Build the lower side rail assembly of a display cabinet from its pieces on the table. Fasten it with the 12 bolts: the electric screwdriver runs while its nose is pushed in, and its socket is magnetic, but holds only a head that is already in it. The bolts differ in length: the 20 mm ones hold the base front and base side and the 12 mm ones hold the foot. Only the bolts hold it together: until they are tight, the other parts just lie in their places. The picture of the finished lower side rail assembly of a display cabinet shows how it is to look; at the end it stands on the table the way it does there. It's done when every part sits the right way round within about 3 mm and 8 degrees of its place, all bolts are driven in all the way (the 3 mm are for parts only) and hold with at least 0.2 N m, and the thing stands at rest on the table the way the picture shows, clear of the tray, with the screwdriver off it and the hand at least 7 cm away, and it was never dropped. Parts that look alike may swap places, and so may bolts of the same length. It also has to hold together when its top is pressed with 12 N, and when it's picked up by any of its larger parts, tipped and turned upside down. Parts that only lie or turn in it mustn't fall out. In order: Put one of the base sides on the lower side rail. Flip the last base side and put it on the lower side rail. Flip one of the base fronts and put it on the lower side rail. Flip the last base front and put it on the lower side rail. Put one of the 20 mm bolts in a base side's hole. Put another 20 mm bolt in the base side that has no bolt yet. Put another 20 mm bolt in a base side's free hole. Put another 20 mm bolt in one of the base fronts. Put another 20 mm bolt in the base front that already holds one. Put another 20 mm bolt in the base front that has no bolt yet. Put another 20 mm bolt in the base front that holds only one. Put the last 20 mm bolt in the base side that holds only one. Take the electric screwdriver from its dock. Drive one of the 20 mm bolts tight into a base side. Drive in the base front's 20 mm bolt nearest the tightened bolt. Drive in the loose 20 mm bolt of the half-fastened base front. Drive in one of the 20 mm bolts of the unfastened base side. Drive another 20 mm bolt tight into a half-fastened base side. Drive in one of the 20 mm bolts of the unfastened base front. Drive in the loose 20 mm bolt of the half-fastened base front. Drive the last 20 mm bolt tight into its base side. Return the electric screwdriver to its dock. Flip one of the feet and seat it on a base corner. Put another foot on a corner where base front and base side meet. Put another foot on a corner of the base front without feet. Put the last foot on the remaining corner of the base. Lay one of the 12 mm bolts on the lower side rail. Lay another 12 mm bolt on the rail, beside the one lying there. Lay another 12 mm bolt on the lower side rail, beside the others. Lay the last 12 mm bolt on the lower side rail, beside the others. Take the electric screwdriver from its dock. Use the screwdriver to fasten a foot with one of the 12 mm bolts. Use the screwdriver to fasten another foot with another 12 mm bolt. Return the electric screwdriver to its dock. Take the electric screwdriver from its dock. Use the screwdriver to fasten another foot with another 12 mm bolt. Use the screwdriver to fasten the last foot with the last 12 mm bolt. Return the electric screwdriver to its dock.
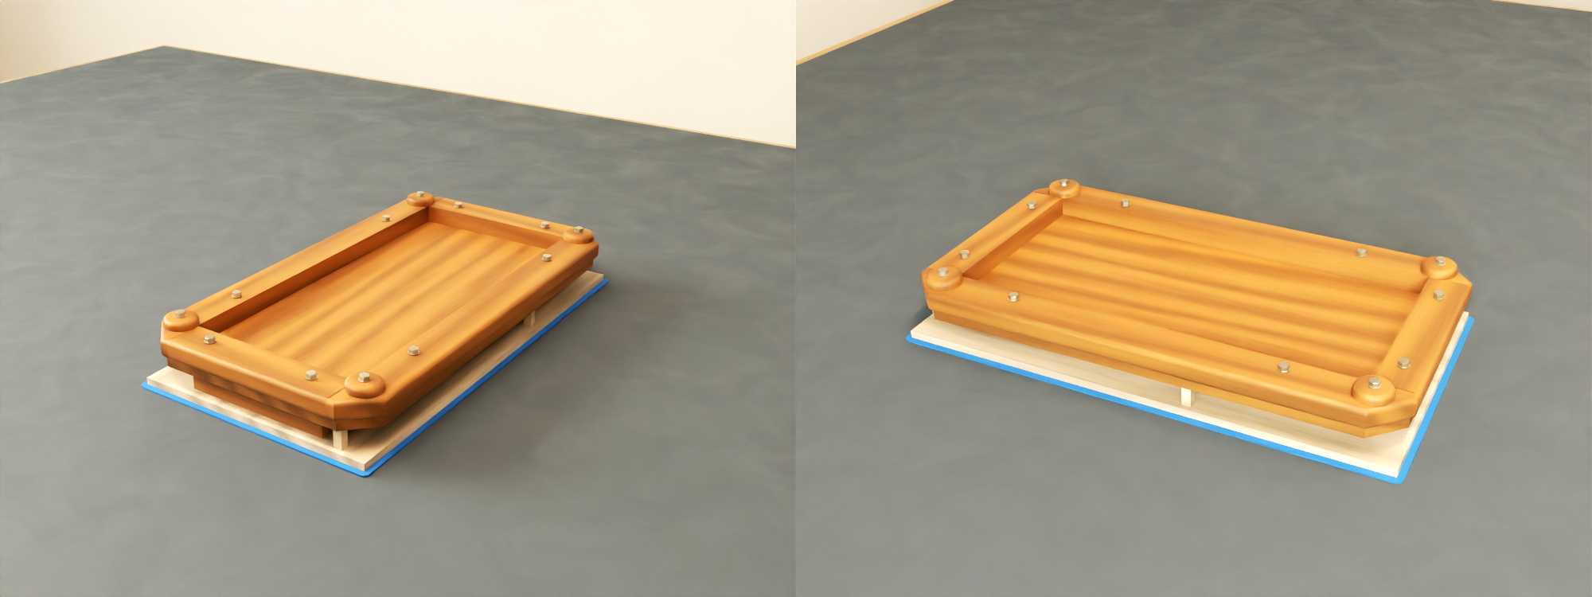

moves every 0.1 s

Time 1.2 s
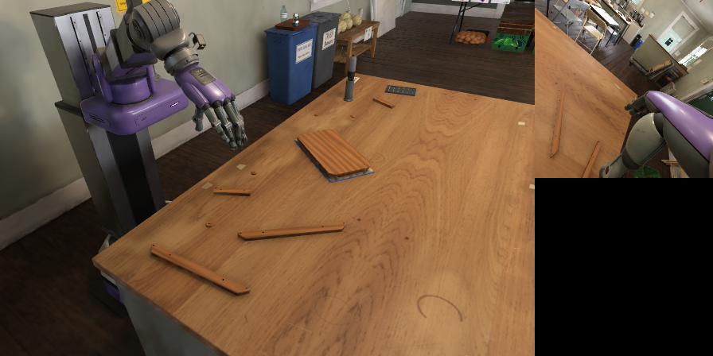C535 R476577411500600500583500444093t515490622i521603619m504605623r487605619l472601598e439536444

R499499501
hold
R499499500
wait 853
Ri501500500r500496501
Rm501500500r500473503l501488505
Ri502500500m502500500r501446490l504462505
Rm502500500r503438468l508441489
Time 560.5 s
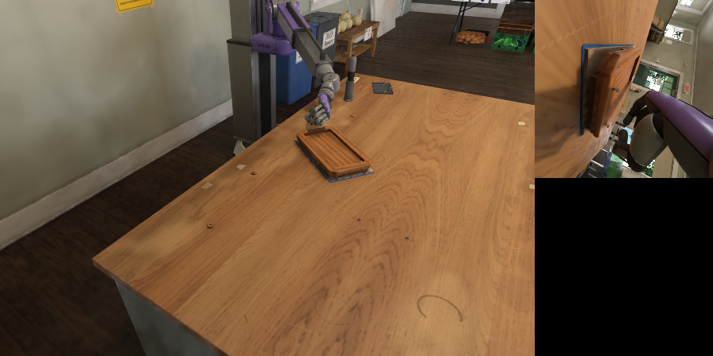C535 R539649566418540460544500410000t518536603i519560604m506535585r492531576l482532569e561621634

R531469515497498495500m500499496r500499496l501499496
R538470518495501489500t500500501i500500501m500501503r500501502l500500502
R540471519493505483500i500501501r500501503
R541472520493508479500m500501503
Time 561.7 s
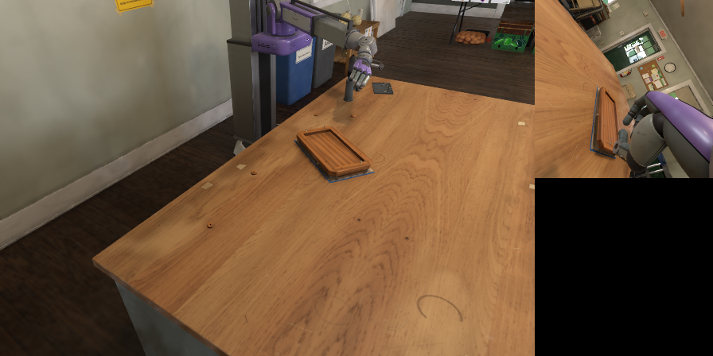C535 R591631596459585466500463407000t518536604i519560604m507537587r492531577l482532570e595596660

R534498537500507482500
R534499539501507483500
R533499540501507484500
R531498542501507485500
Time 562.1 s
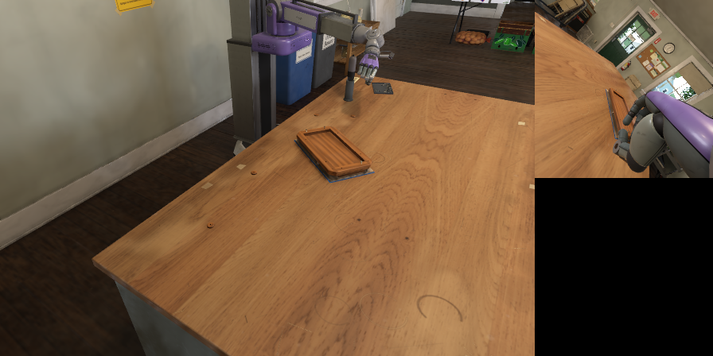C535 R606631612477592470482465408000t518536604i519560604m507537587r492531577l482532570e603593673

R530498543502507485500
R528498544502507485500
R526499545502507486500
R524499545503507486500
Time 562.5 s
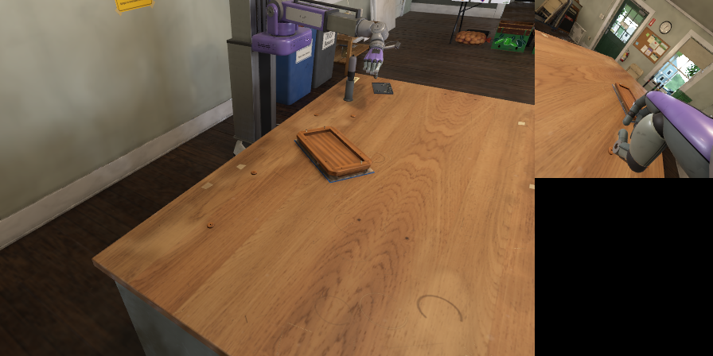C535 R618631631493596473466473410000t518536604i519560604m507537587r492531577l482532570e610590688

R523501545504507487500
R522505545504506488500
R520511545504506490500
R518517544505506491500
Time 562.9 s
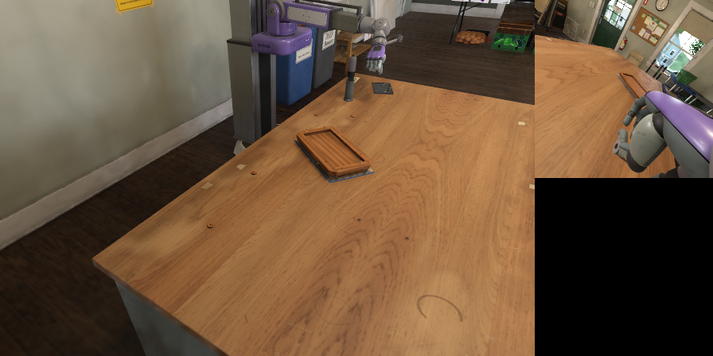C535 R627634650507597478454483413000t518536604i519560604m507537587r492531577l482532570e614589702

R517521543506507493500
R516525542507507494500
R515527541507506496500
R513530540507504497500
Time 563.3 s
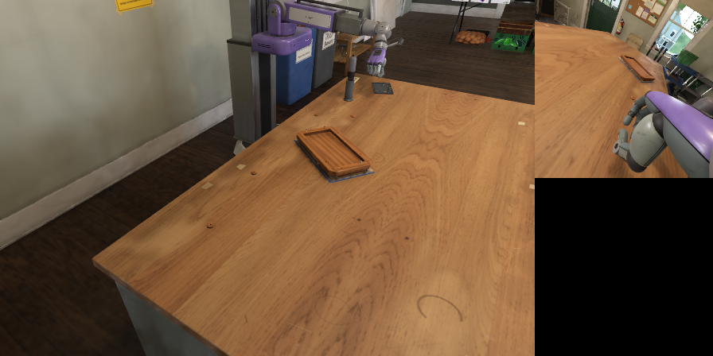C535 R634645667513598485445495417000t518536604i519560604m507537587r492531577l482532570e619595714

R512532539507502499500
R511533539506500501500
R510533537505497503500
R509530532504496504500
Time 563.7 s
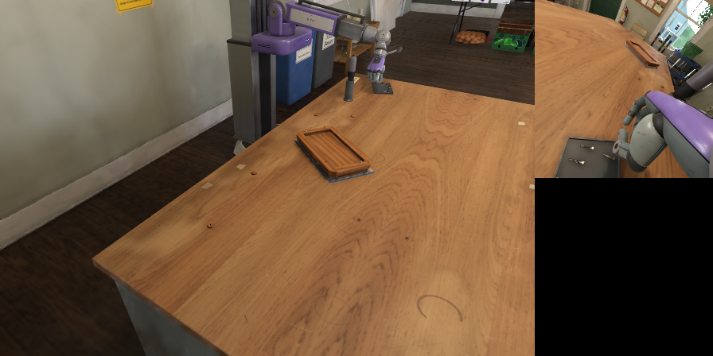C535 R639659683511599492446499416000t518536604i519560604m507537587r492531577l482532570e624604724

R508526527503495504500
R505521517
R501518507
R500511501501500500500
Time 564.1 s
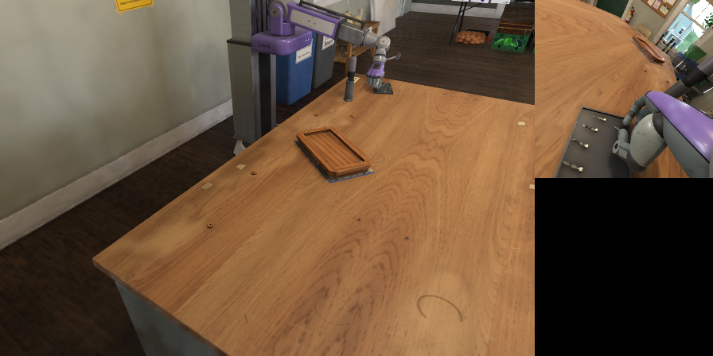C535 R641667689509599494449499414000t518536604i519560604m507537587r492531577l482532570e626612730

hold
hold
hold
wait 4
R498501500500498499500
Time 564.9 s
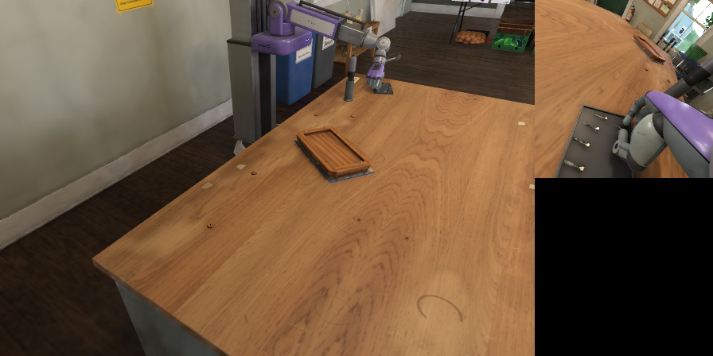C535 R641668689508600495449500414000t518536604i519560604m507537587r492531577l482532570e626613730

R497504499500496499500
R497505499
R498505500500498500500
R499504500
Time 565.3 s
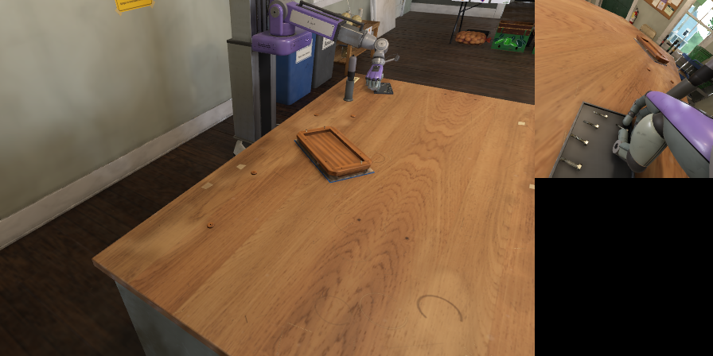C535 R640670689509599495452500412000t518536604i519560604m507537587r492531577l482532570e624614730

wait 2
R499502500i499501501
hold
R499501500i499500501
hold
Rt500503499i501497499m500499499r500500499l500500499
Rt500506498i501495498m500498496r500499496l501499497
Rl502499496
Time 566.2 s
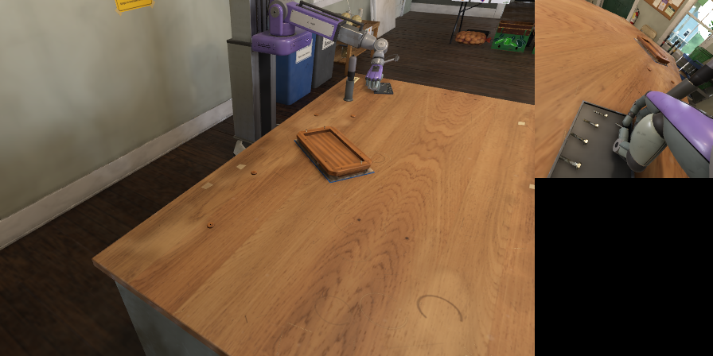C535 R640670689509599495453500412000t518539602i519556603m507536585r492531576l482532569e624614730

R500501500t500505499i500496498m500498496r500499496l502499496
Rm500498496r500499496l501499496
Rt500501501i500499500m500498496r500499496l501499496
R499501499t500501500i500499500m500499496r500499496
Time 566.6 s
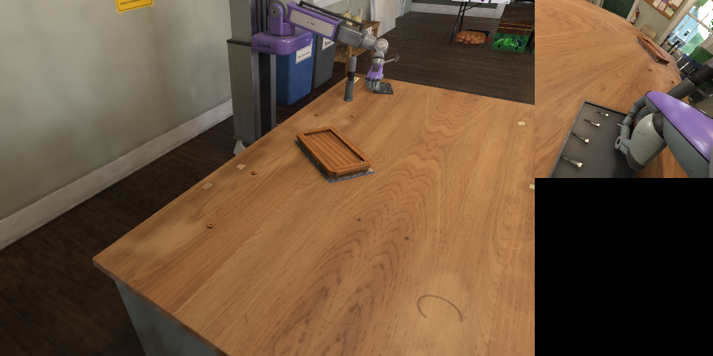C535 R640670689509599495453500412000t518542602i520554601m507533580r492530572l484530564e624615730

Rt500502500m500499497r500499496l500501498
Ri500499500m500500497r500500497
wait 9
Rt501503499
hold
hold
hold
hold
hold
hold
Ri500499501
R499498499
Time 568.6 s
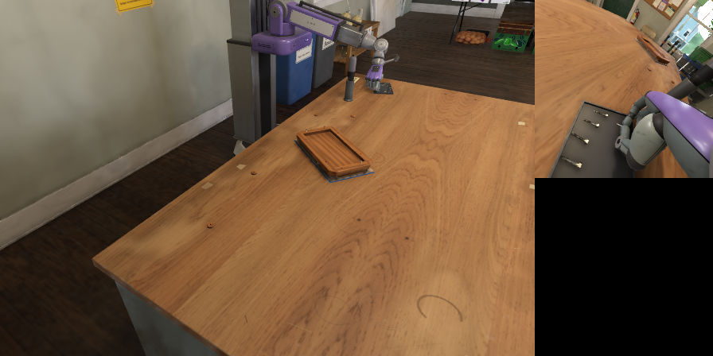C535 R640670689509599495453500412000t518542602i520554601m507533576r492529568l483531561e624615730

R499490499
R497480492500502499500t500503498
R492473480499504497500t500503498i500497498
R487470467498506496500t500504498m500500498r500500497l500500499
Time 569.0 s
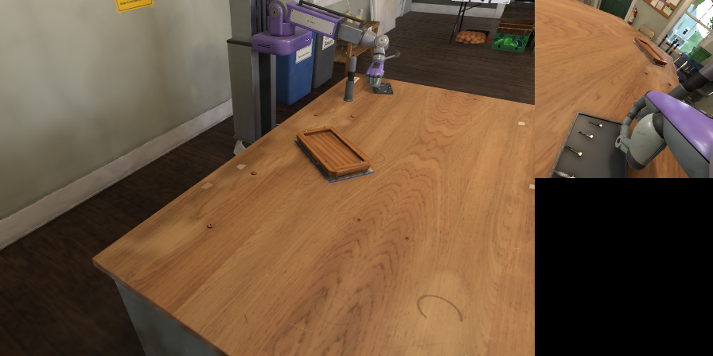C535 R640665687510599495452500413000t518543602i519554603m507533576r492529568l483531561e623609727

R485469460497508496500i501496497m500500497l501500498
R483471456497509496500m500500496r500500496l501500497
R482473454497509496500m500500496r500500496
R482475454496508496500
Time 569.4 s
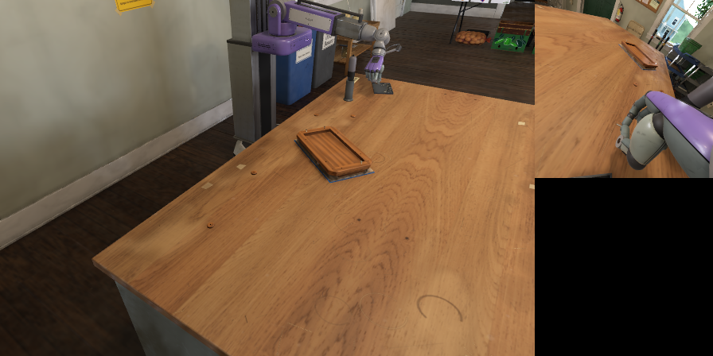C535 R633651668516598490441501419000t518543602i520554603m507533572r492529565l484531558e619600713

R481478454496508497500l500500499
R479483453497508498500
R478489451498509499500m500500499
R477494450499508499500t501505497
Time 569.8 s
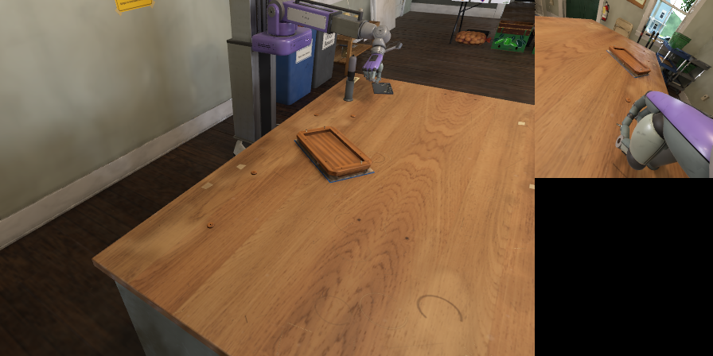C535 R625644648517597484432500427000t518543602i520554603m507533570r492529564l483531557e615595696

R476497450499507500500
R475499451499503502500i501497498
R475500451500498504500
R474500452501491506500
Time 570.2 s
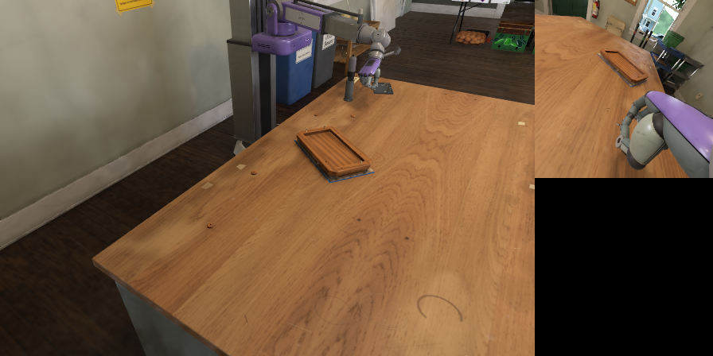C535 R615644627514598484429499430000t518544602i520554603m507533570r492529564l483531557e610594677

R473499453502484509500
R472498454503479512500t501504497
R472498454502476514500
R471499454501474515500
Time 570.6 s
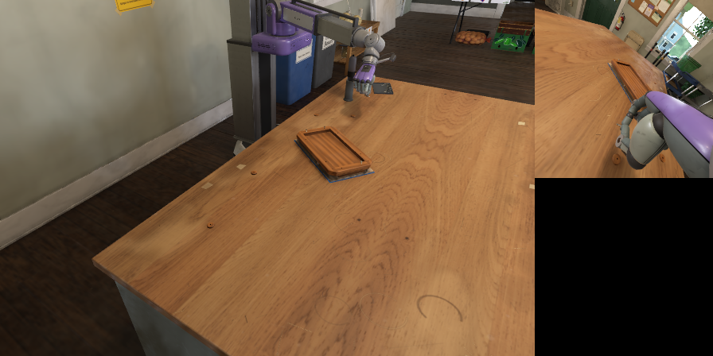C535 R603644608502600490451493413000t518544602i520554603m507533570r492529564l483531557e600594660

R471500455501474517500i500496498
R470500456501473518500
R469500457500473519500
R468503458499473520500
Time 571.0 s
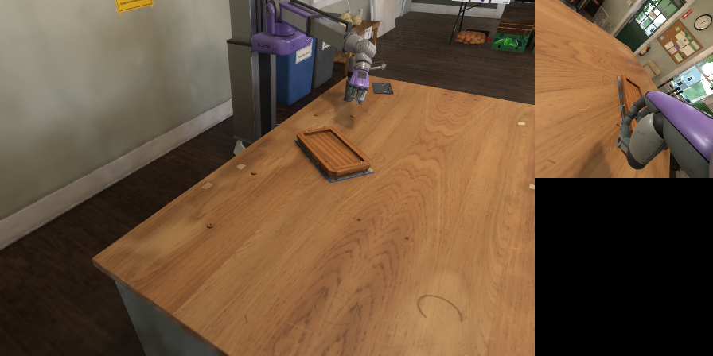C535 R590644589481598489488487402000t518544602i520554603m507533570r492529564l483531557e589596645

R468507460499473522500
R468511461499472523500
R468513462499472524500
R468514464499473525500
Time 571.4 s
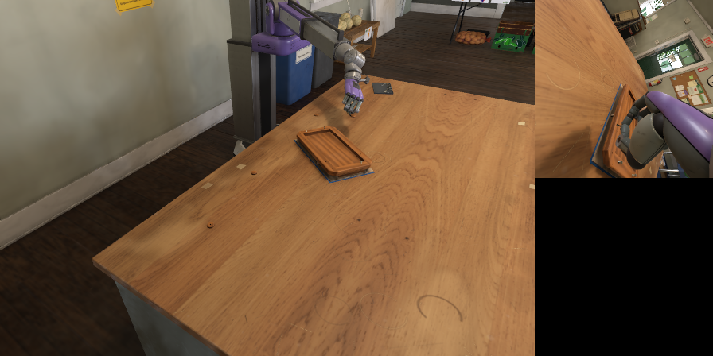C535 R578647574460589479525488404000t518544602i520554603m507533570r492529564l483531557e578602633

R470513467498476524500
R476512473498480520500
R485514483498487513500
R493513493499493506500t500503498
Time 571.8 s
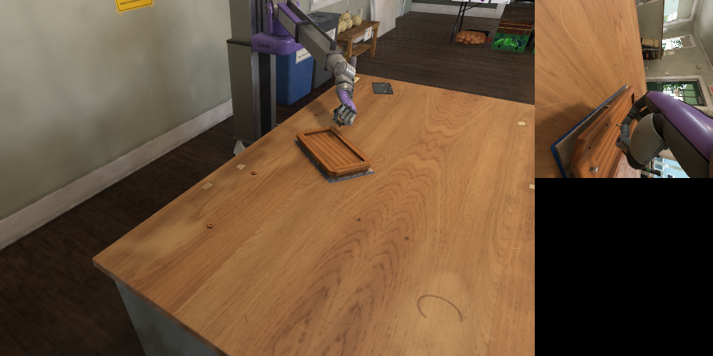C535 R566653560443573462556500417000t518544602i520554603m507533570r492529564l483531557e570610625

R497506498499497502500
hold
Ri501496497
hold
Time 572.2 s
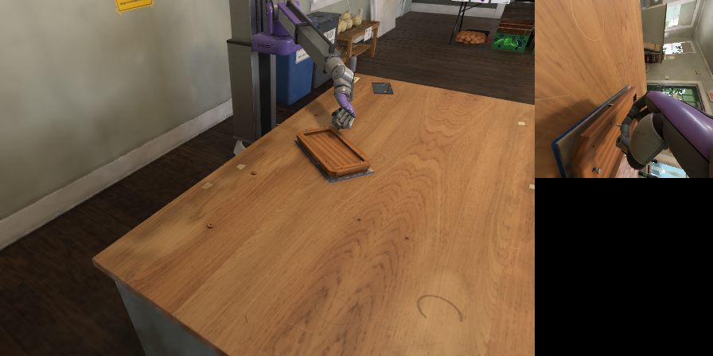C535 R565655559443572460558501419000t518544602i520554603m507533570r492529564l483531557e569612624

hold
R500499501
hold
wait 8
Rt501503498
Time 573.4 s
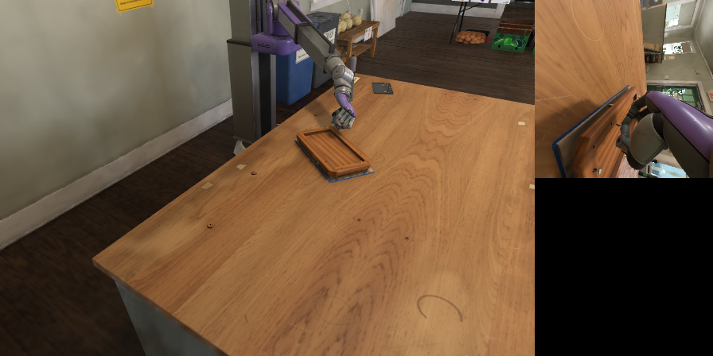C535 R565655559443572460558500419000t518544602i520554603m507533570r492529564l483531557e569612624

hold
hold
hold
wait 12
R500499501499500501500t500503499
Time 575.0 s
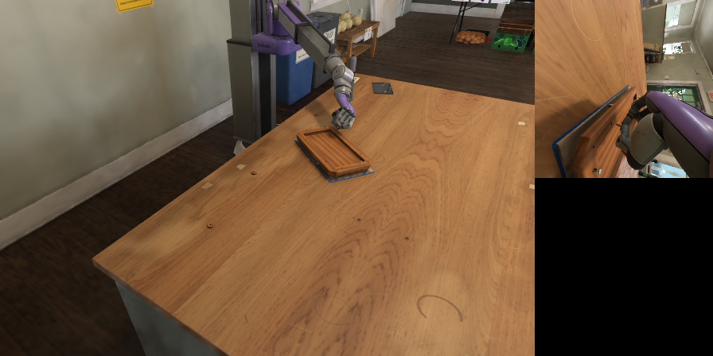C535 R565655559443572460558500419000t518544602i520554603m507533570r492529564l483531557e569612624

R500500501496500505500t500502500i500497498
R500501502493500509500t500501500m500500501l501500501
R501501502491500512500i500498499m500500503r499500501l501500503
R501500502490500514500m500500504r499500502l500500504
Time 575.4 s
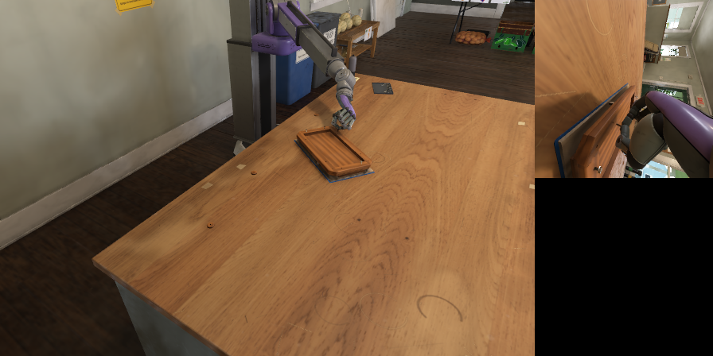C535 R565655559435560454558500419000t518544603i520554603m507533572r492529565l483531558e572616627

R502500502490500514500t499500500m500500504r499500503l500500504
R501501502490500514500i500499499m500501504r500500502l500500504
R501502501492500510500r500500502
R501503501495500506500m500501503l501500503
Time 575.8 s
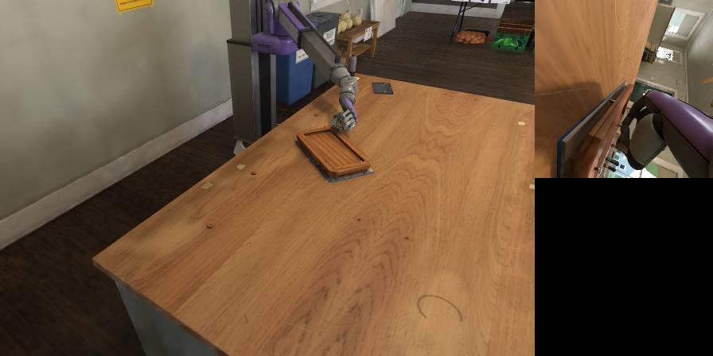C535 R565656559426542447558500419000t517543603i520554603m507533576r492529569l483531562e577624631

R500502501498500503500r500501501
Rm500500502r500501501
Rl500501502
hold
Rm500500501
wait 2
Rr500499500
R500499500
R501499500
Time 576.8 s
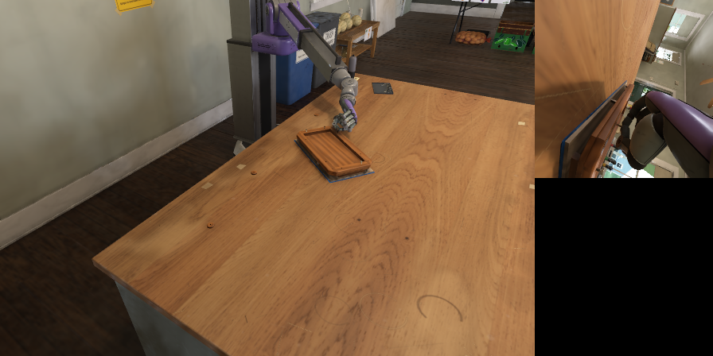C535 R565656559426541447558500419000t517543603i520554603m507533579r492530571l483531564e577626631

R501500501
R500500501
R499501501
hold
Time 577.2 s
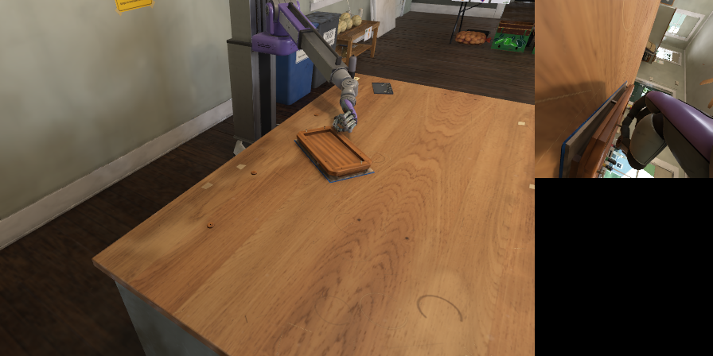C535 R566657559426541447558500419000t517543603i520554603m507533579r492529571l483531564e578626631

hold
R500499500
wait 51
R500499501
hold
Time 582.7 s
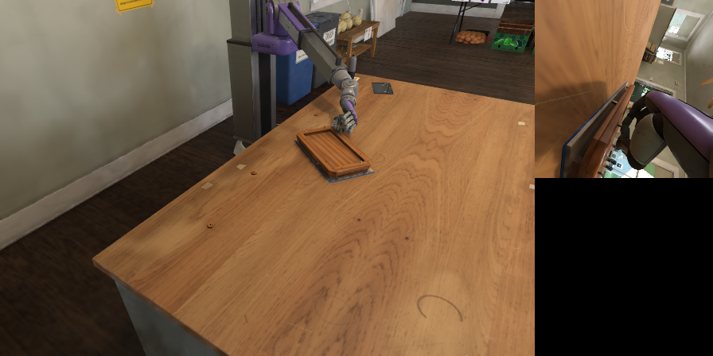C535 R566657559426541447558500419000t517543603i520554603m507533579r492529571l483531564e578627631

Ri500500499
Rt500499500i500501500
R499499501
Rt500498500i500501501
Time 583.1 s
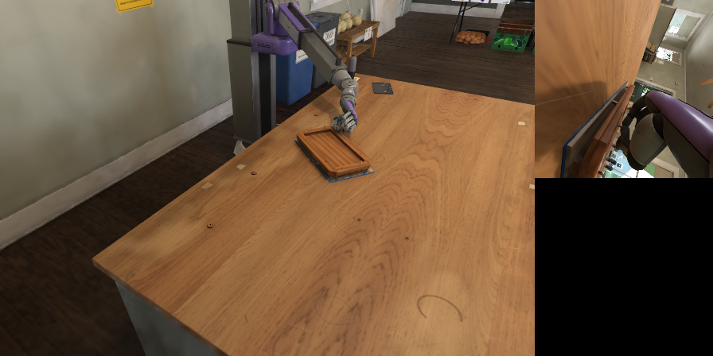C535 R566657559426541447558500419000t517542603i520555603m507534579r492529571l483531564e578627631

Rt500495502i499505502m500501503r500501503l500500502
R500499501i499504501m499502505
Rt500496501m499502506l500500502
Rr499501504l500501505
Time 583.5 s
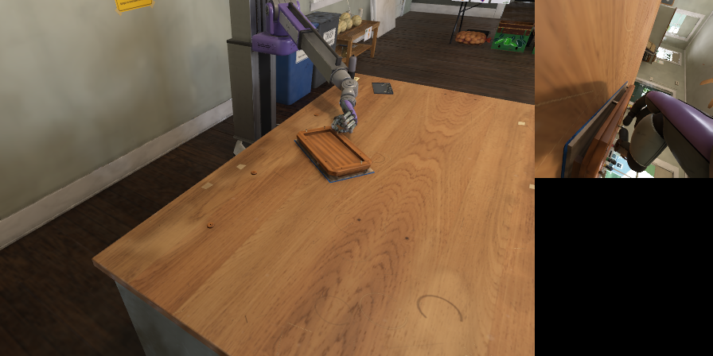C535 R566657559426541447558500419000t517538604i519559604m506535584r492530574l483531566e578627631

Rm500501503
Rt501497500i500503500l500501502
Rt500497500r500500501l500501501
hold
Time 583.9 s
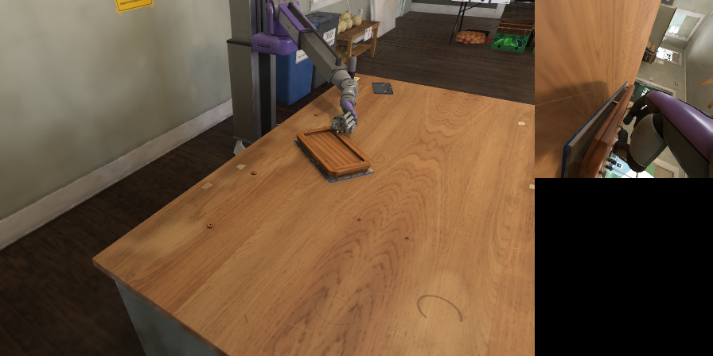C535 R566657559426541447558500419000t518535604i519562604m506536586r491531578l482532570e578627631

Rl500500501
R500498501l500500501
R501497501
R502496502
R504494504
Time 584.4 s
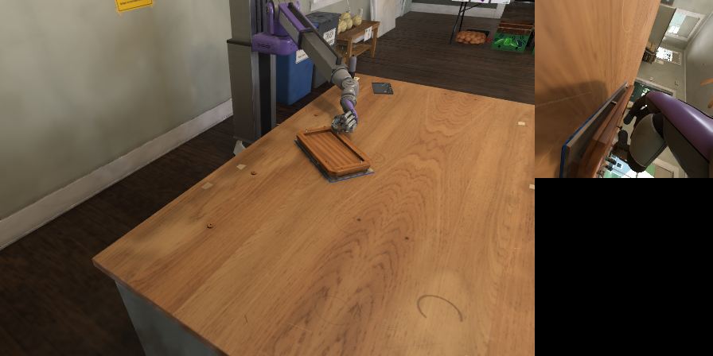C535 R567656560426541447558500419000t517534604i519562604m506536586r491531578l482532570e578626631

R505487504t500501500
R504476504499501498500t500502499i500498500m500500499r500500498l500500499
R509467506498503492500m500499496r500499497l501499497
R518461512496506485500m500498496r500499496l501499497
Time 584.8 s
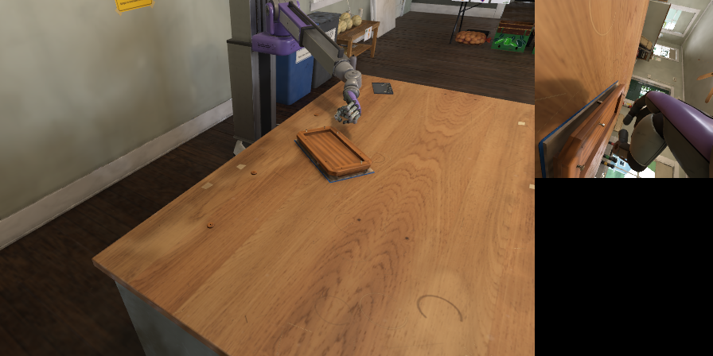C535 R570646562427545448556494417000t517536603i519560604m506536584r491531576l482532568e580619633

R527459517494509479500t500502500m500498496r500499496l501499497
R531461521494511475500i500499499m500499497l501500498
R534468524495512473500t500499501i500499500m500501503r500501503l500501502
R537476528496512471500i500500501m500501503r500501503
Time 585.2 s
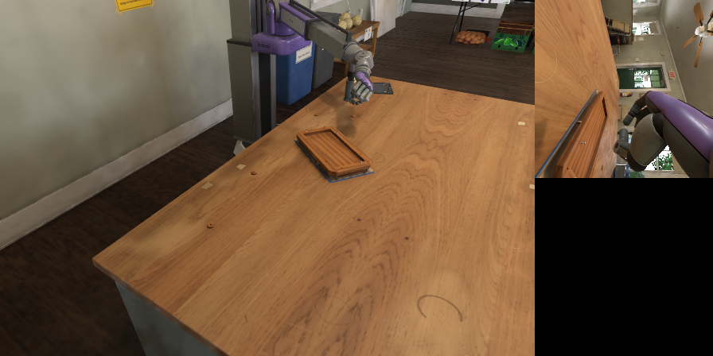C535 R584633571440566455536471411000t517537604i519559604m506535583r491530575l483532567e589604640

R538487531498513471500i500500501m500501504r500501503l500500504
R536493534499513472500m500501503r500501502l500501502
R536496537500513474500l500501502
R533497538501513475500
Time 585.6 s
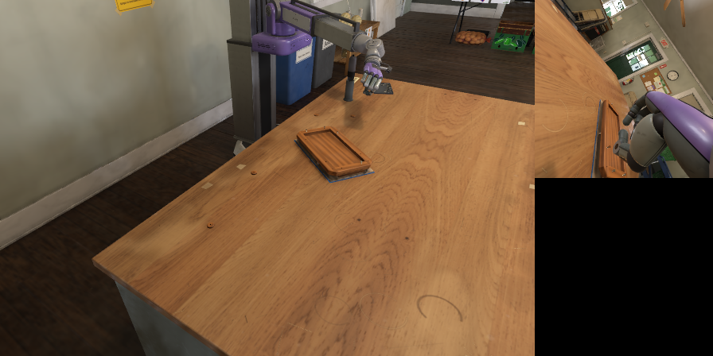C535 R600631585462585463505462408000t517536604i519559604m506536587r491532578l482533570e600597650

R532498540501510479500l500500501
R530499543501506485500
R529499545501501491500
R527499546501497496500
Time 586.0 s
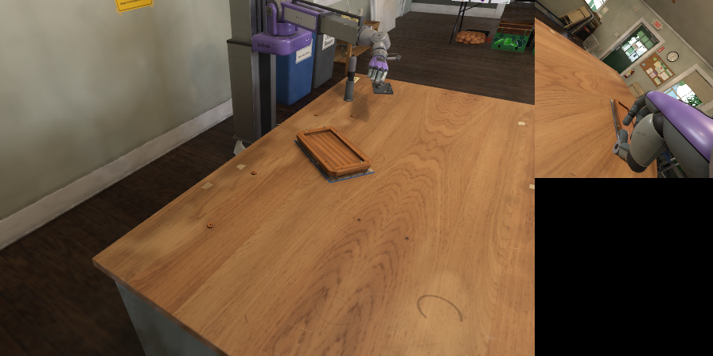C535 R613631603477591466492463407000t517536604i519559604m506536587r491532578l482532571e608593665

R525500547501494499500
R524501548501493500500
R522500547501493500500
R520499548501493500500
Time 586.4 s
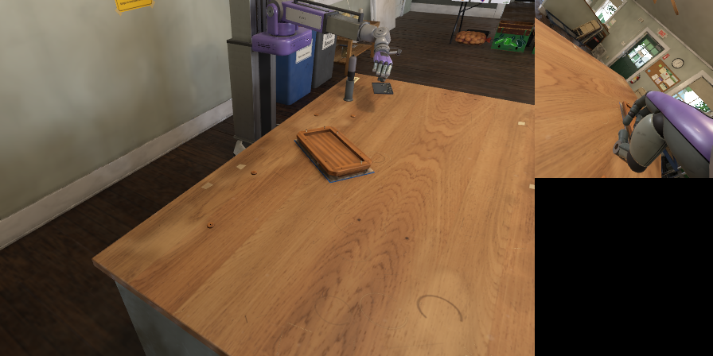C535 R623631622481591464500464407000t517536604i519559604m506536587r491532578l482532571e612593683

R517498543501493500500
R513498534501494500500
R509498522
hold
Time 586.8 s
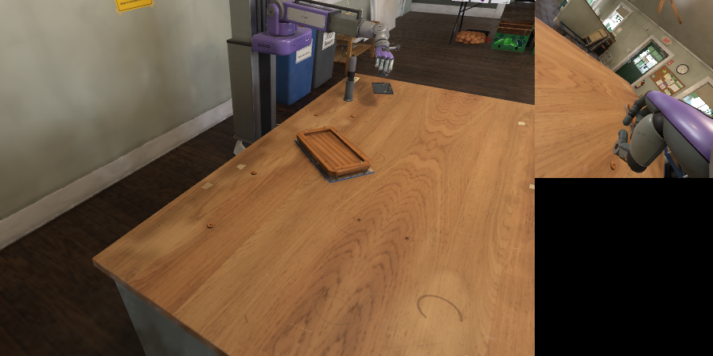C535 R628631635483592464506464407000t517536604i519559604m506536587r491532578l482532571e613593696

R501499502
R499499500
hold
hold
B501497500
